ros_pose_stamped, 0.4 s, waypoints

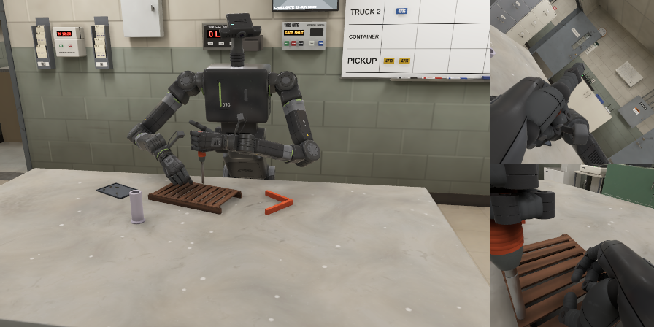R 487 -100 50, -5 58 -82, 90 38 21, 6, tips 17 32 106, 18 62 108, 6 44 74, -10 40 66, -21 39 60. L 395 -124 227, -42 -90 8, -90 41 -11, 0, tips 68 -94 80, 22 -41 72, 5 -34 64, -11 -32 63, -28 -42 72. Base. Camera 1930 341 618, -94 -15 -31, -16 99 -1
right_pose: {position: {x: 0.4865, y: -0.0998, z: 0.0502}, orientation: {x: -0.502, y: -0.810, z: -0.242, w: 0.183}}
right_gripper: {position: 0.0059}
right_thumb: {thumb_x: 0.0174, thumb_y: 0.0319, thumb_z: 0.1062}
right_index: {index_x: 0.0182, index_y: 0.0620, index_z: 0.1081}
right_middle: {middle_x: 0.0061, middle_y: 0.0436, middle_z: 0.0743}
right_ring: {ring_x: -0.0096, ring_y: 0.0398, ring_z: 0.0656}
right_little: {little_x: -0.0209, little_y: 0.0388, little_z: 0.0596}
left_pose: {position: {x: 0.3951, y: -0.1243, z: 0.2270}, orientation: {x: 0.331, y: -0.591, z: 0.429, w: 0.598}}
left_gripper: {position: 0.0000}
left_thumb: {thumb_x: 0.0677, thumb_y: -0.0941, thumb_z: 0.0797}
left_index: {index_x: 0.0217, index_y: -0.0406, index_z: 0.0721}
left_middle: {middle_x: 0.0052, middle_y: -0.0343, middle_z: 0.0643}
left_ring: {ring_x: -0.0111, ring_y: -0.0325, ring_z: 0.0626}
left_little: {little_x: -0.0284, little_y: -0.0424, little_z: 0.0723}
base: {forward: 0.0000, left: 0.0000, turn_left: 0.000}

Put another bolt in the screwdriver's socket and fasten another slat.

right_pose: {position: {x: 0.4865, y: -0.0998, z: 0.0502}, orientation: {x: -0.502, y: -0.810, z: -0.242, w: 0.182}}
right_gripper: {position: 0.0058}
right_thumb: {thumb_x: 0.0181, thumb_y: 0.0319, thumb_z: 0.1071}
right_index: {index_x: 0.0180, index_y: 0.0612, index_z: 0.1080}
right_middle: {middle_x: 0.0061, middle_y: 0.0436, middle_z: 0.0741}
right_ring: {ring_x: -0.0096, ring_y: 0.0402, ring_z: 0.0650}
right_little: {little_x: -0.0212, little_y: 0.0394, little_z: 0.0590}
left_pose: {position: {x: 0.3944, y: -0.1269, z: 0.2254}, orientation: {x: 0.332, y: -0.594, z: 0.428, w: 0.595}}
left_thumb: {thumb_x: 0.0648, thumb_y: -0.0953, thumb_z: 0.0801}
left_index: {index_x: 0.0227, index_y: -0.0425, index_z: 0.0681}
left_middle: {middle_x: 0.0056, middle_y: -0.0374, middle_z: 0.0602}
left_ring: {ring_x: -0.0112, ring_y: -0.0343, ring_z: 0.0592}
left_little: {little_x: -0.0285, little_y: -0.0425, little_z: 0.0707}
base: {forward: 0.0000, left: 0.0003, turn_left: 0.000}
